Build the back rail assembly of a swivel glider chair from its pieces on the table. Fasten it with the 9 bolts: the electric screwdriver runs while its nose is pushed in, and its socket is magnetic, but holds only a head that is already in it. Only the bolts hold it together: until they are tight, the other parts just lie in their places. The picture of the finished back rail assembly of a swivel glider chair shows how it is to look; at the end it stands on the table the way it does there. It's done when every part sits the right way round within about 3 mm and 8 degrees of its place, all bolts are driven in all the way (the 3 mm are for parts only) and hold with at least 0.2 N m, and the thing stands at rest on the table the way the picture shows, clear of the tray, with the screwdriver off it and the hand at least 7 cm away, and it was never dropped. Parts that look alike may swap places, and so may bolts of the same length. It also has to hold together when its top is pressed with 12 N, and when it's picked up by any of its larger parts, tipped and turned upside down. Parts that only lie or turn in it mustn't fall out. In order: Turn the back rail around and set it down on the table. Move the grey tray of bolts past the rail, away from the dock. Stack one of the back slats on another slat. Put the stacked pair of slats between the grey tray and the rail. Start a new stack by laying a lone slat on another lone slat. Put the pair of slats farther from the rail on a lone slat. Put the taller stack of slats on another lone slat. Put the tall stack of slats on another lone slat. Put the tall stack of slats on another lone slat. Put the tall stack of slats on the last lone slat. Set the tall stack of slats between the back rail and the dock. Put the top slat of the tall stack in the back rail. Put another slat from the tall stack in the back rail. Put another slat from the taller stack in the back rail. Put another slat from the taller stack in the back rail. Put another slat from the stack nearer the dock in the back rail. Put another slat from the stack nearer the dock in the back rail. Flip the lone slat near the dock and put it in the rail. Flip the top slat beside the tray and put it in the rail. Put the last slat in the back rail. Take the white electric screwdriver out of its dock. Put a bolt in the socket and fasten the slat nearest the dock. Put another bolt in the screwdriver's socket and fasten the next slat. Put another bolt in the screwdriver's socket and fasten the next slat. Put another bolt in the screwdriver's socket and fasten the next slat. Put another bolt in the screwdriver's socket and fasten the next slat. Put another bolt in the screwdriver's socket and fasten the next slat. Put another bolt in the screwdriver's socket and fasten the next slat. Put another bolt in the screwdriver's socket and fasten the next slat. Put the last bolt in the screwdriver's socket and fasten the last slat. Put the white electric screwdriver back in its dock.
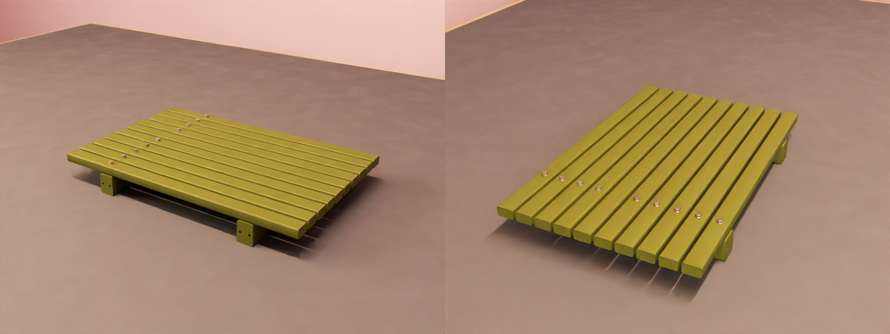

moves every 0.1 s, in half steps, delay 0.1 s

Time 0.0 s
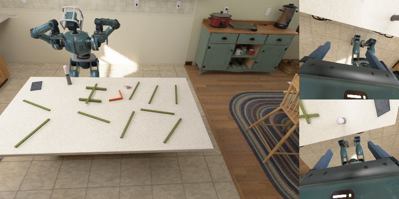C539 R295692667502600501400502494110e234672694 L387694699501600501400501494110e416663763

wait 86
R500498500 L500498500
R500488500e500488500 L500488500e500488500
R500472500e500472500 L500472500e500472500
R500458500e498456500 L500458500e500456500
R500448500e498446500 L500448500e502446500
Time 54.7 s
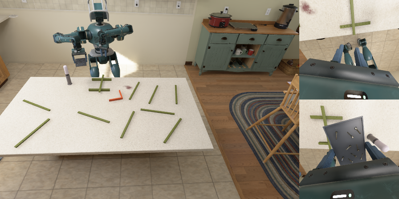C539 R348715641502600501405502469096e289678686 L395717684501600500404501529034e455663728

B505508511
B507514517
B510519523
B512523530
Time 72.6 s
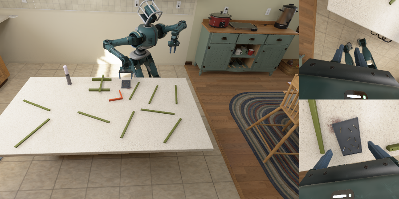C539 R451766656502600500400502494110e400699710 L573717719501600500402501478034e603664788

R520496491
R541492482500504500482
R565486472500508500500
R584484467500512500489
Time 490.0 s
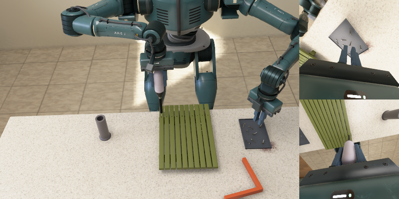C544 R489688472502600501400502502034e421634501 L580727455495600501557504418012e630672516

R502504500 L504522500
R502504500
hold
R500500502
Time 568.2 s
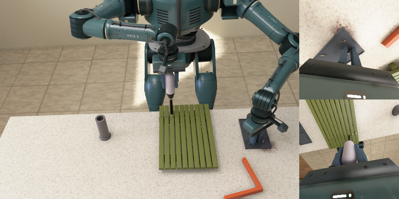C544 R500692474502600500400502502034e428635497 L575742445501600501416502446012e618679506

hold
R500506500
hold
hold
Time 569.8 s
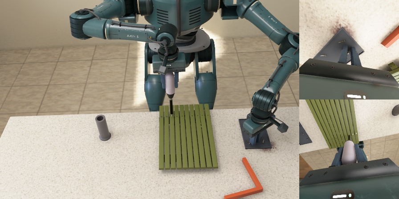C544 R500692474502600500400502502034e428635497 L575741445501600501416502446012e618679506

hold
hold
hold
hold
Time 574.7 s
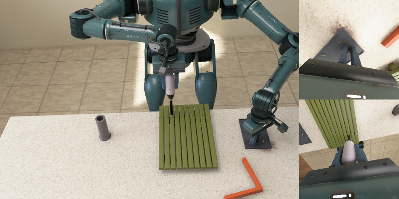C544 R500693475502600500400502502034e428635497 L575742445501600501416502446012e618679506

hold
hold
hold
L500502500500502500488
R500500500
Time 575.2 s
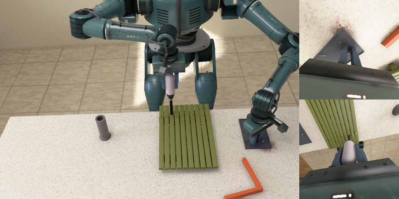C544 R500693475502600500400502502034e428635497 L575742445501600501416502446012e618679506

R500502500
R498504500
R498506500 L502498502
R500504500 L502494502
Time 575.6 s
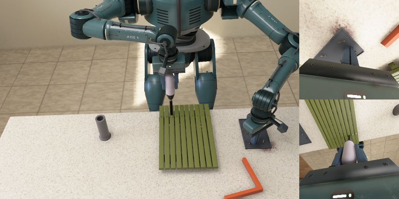C544 R499694475502600500400502502034e428636497 L575742445501600501415501447002e618679506

L500480500
R500500500 L500460500
R500502500 L500450500
R500504500 L502458500
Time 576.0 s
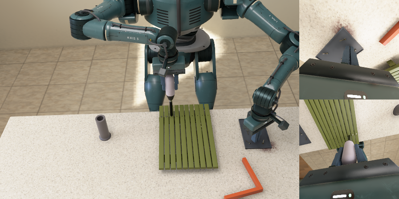C544 R499695474502600500400502502034e428636497 L576738445501600501415502447002e619677506

R500504500 L502472500
R502508500 L500488500
R502512500
R500512500
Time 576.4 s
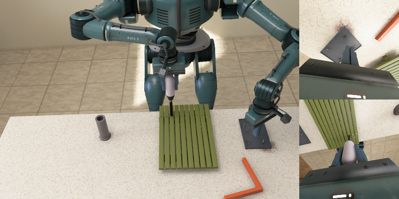C544 R499695475502600500400502502034e428636497 L576730445501600501415502447002e619675506

R500512500
R500512500
hold
hold
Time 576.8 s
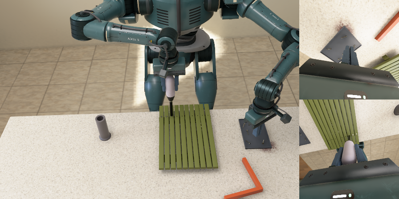C544 R500696475502600500400502502034e428637497 L576730445501600501415502447002e619675506

R500510500
hold
R500510500
hold
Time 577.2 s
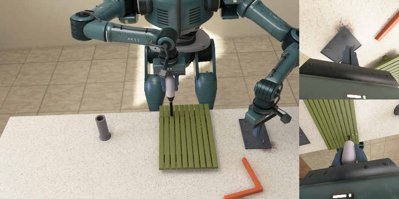C544 R500696475502600500400502502034e428637497 L576730445501600501415502447002e619675506

hold
hold
R500510500
hold
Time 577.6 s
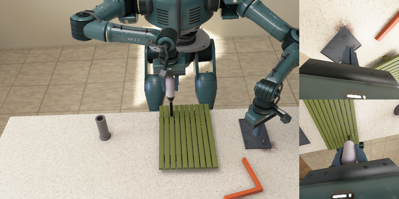C544 R500696475502600500400502502034e428637497 L576730445501600501415502447002e619675506

R498510500
hold
hold
hold
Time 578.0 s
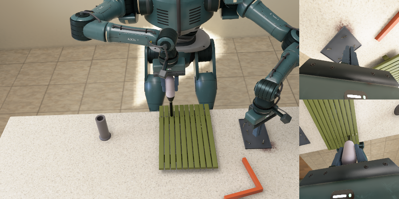C544 R499696475502600500400502502034e428637497 L576730445501600501415502447002e619675506

hold
hold
hold
hold
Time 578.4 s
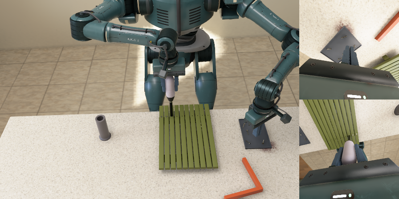C544 R499697475502600500400502502034e428637497 L576730445501600501415502447002e619675506

hold
hold
hold
L498500502500496504500
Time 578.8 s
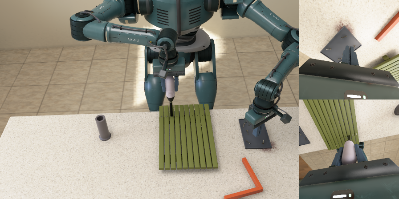C544 R499697475502600500400502502034e428637497 L576730445501600501415502447002e619675506

L494498506501490512500
R500510500 L487498515502482526500
L476500524505474538500
R500510500 L472500530509470547500e537512543
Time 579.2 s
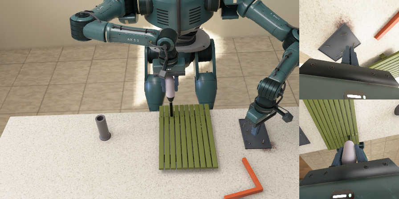C544 R499697475502600500400502502034e428637497 L574730447491600501420494441002e622676509

L470500532510468551500
L470498532514468553500
L470496534518470551500
R500510500 L472494534520472552500
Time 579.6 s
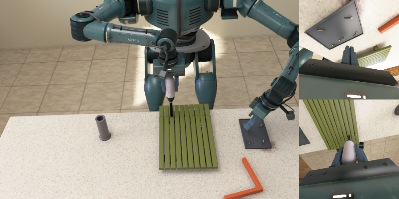C544 R499697475502600500400502502034e428638497 L568729454455589502443473422002e629679519

L474494534523474550500
L472494534527476550500
L472494534528478552500
L474492534530480552500
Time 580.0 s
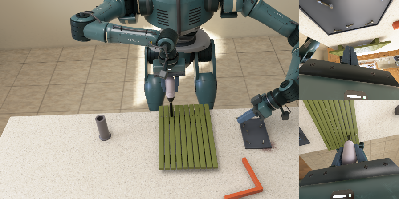C544 R499697475502600500400502502034e428638497 L561727461424565503472471408002e634684528

R498510500 L478490533533484550500
L476490530533488550500
L474492528531492546500
R500510500 L464496524524496534500e485528511
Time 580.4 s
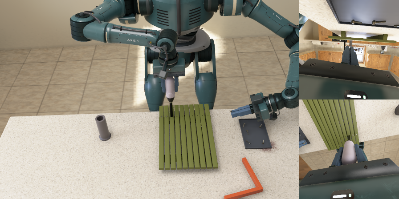C544 R499697475502600500400502502034e428638497 L557725467406534503491486401002e633691536

L455500515515498521500
L457502507507498511500
R500510500 L468504504
R500510500 L482502501
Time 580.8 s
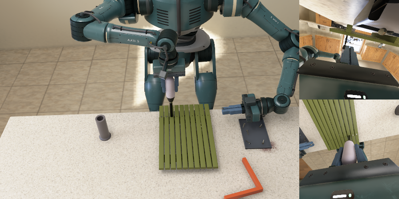C544 R499697475502600500400502502034e428638497 L548724471401511503497500400002e630697537

hold
hold
R500510498 L500502498
hold
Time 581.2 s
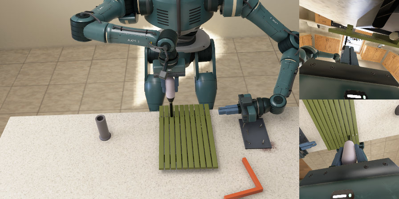C544 R499698475502600500400502501034e428638497 L546724472401511503497500400002e629697537

hold
R500510500
R500512500
hold
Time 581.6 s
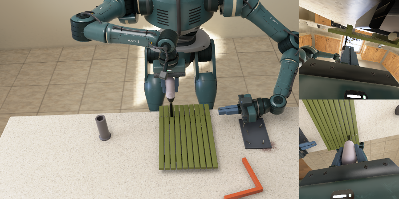C544 R500698475502600501400502502034e428638497 L546724471401511503497500400002e629698537

hold
hold
hold
hold
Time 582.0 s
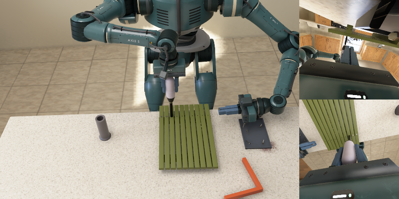C544 R500698475502600500400502502034e428638497 L546724471401511503497500400002e629698537

hold
hold
hold
hold
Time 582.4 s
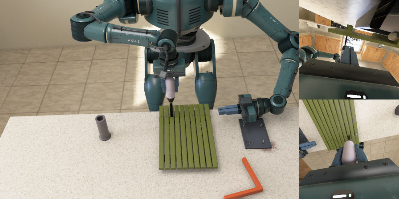C544 R500698475502600500400502502034e428638497 L546724471401511503497500400002e629698537

hold
hold
hold
hold
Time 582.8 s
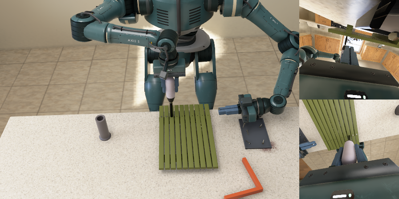C544 R500698475502600500400502502034e428638497 L546724471401511503497500400002e629698537

hold
hold
hold
hold
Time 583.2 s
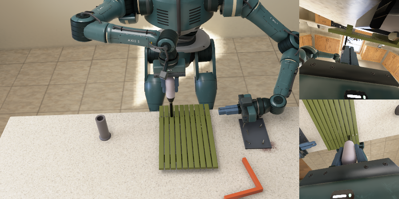C544 R500698475502600500400502502034e428638497 L546724471401511503497500400002e629698537

hold
hold
hold
hold
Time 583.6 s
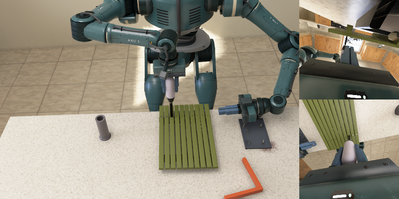C544 R500698475502600500400502502034e428638497 L546724471401511503497500400002e629698537

hold
hold
hold
hold
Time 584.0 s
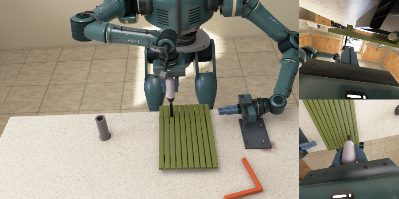C544 R500698475502600500400502502034e428638497 L546724471401511503497500400002e629698537

hold
hold
hold
hold
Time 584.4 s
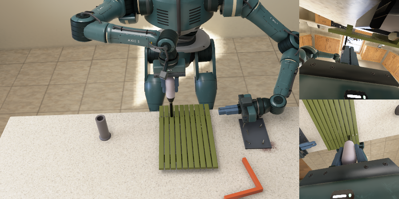C544 R500698475502600500400502502034e428638497 L546724471401511503497500400002e629698537

hold
hold
hold
hold
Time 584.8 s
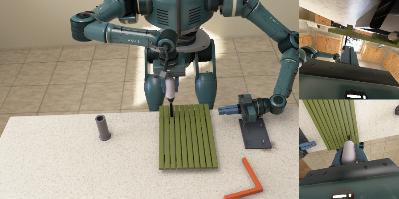C544 R500698475502600500400502502034e428638497 L546724471401511503497500400002e629698537

hold
hold
hold
hold
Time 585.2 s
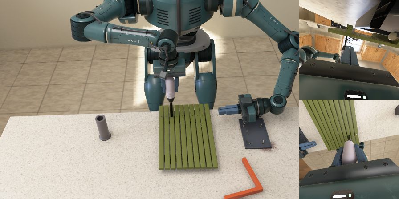C544 R500698475502600500400502502034e428638497 L546724471401511503497500400002e629698537

hold
hold
hold
hold
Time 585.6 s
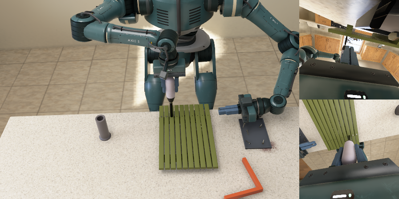C544 R500698475502600500400502502034e428638497 L546724471401511503497500400002e629698537

hold
hold
hold
hold
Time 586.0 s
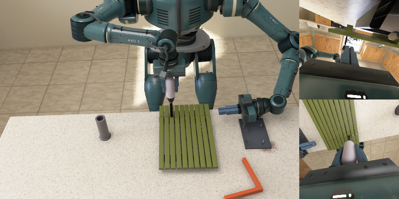C544 R500698475502600500400502502034e428638497 L546724471401511503497500400002e629698537

hold
hold
hold
hold
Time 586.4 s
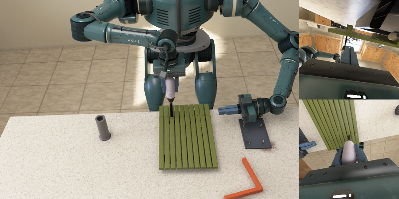C544 R500698475502600500400502502034e428638497 L546724471401511503497500400002e629698537

hold
hold
hold
hold
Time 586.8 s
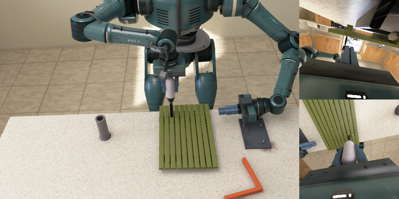C544 R500698475502600500400502502034e428638497 L546724471401511503497500400002e629698537

hold
hold
hold
hold
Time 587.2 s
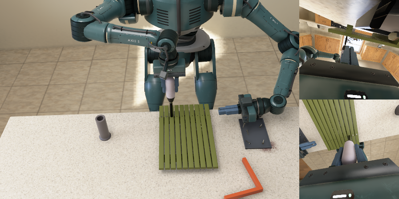C544 R500698475502600500400502502034e428638497 L546724471401511503497500400002e629698537

R500500500
R500486500
R504464500
R510436501e510464505
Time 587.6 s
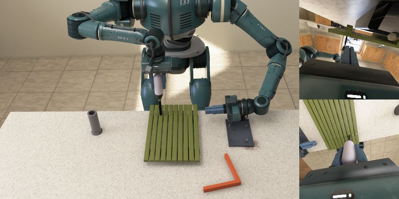C540 R490702509502600500400502508034e420643535 L536730503401511509491500400002e623703564

R534436496
R562456491
R586474485
R596484483
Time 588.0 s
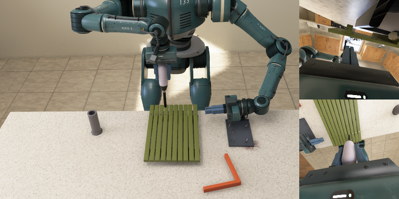C540 R497690508502600500400502508034e427636534 L536730503401511509491500400002e623703564

R600486485e598492483
R602486487
R592484487
R578484489
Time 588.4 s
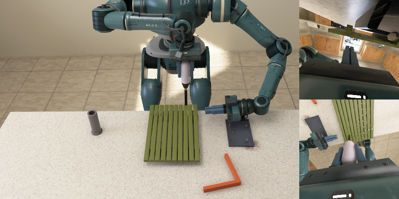C540 R519687505502600501400502508034e449635530 L536730503401511509491500400002e623703564

R552490491
R526496494
R506502498
R500504500e500496502
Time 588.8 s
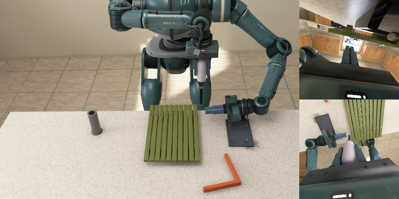C540 R532685503502600500400502508034e462635531 L536730503401511509491500400002e623703564

hold
hold
hold
R500500500
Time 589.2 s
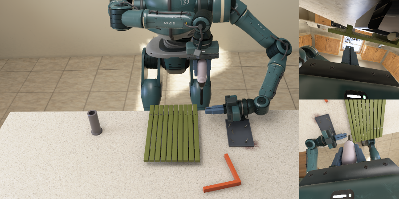C540 R532686503502600500400502508034e462635531 L536730503401511509491500400002e623703564

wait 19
R502498500
R510502500
R518508500
R520512500
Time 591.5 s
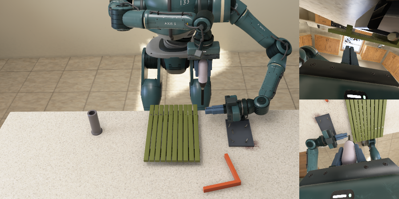C540 R533686503502600500400502508034e463635531 L536730503401511509491500400002e623703564

R516514498
R510512500
R502508500 L500498500
R500504500
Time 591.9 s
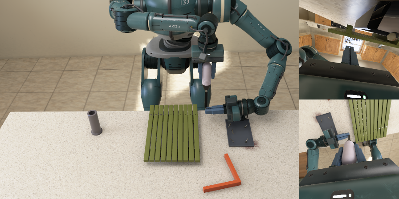C540 R536689503502600500400502508034e467637531 L536730503401511509491500400002e623703564

R500502500
R500502500
R500502500
hold
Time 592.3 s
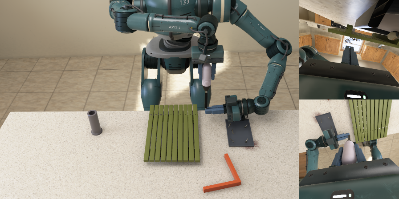C540 R536690503502600500400502508034e466638531 L536730503401511509491500400002e623703564

R500502498500496500500
R500502498500482500500
R500500498500470500500
R500500500500466500500
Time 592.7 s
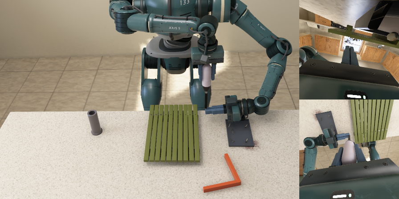C540 R536691503502600501400502499034e466639531 L536730503401511509491500400001e623703564

R502500502500464500500
R500502502500464500500e500498500
R500502502500464500500
R498500502500464500500
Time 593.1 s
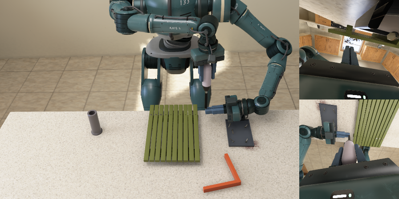C540 R536691503502600501404502472034e467639530 L536730503401511509491500400002e623703564

R498500500500464500500
R498502498500464500500
R500502498500476500500
R500500500500524500500
